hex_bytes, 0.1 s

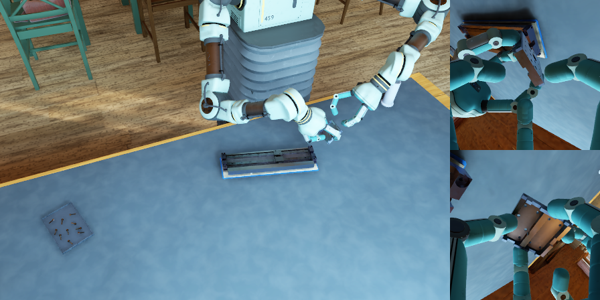R 334 897 907, 64 73 24, 68 -68 27, 43, tips 0 -17 142, 34 14 146, -32 12 146. L 372 858 923, -64 73 -24, 68 69 26, 43, tips 0 30 132, 26 -15 133, -25 -15 132. Base. Camera 986, 0 73 68, 100 0 0

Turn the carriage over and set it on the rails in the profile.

800800800800800800CD68008008008008008008008008007FB7FE81F800800800B2C800800800800800800800800800800800800
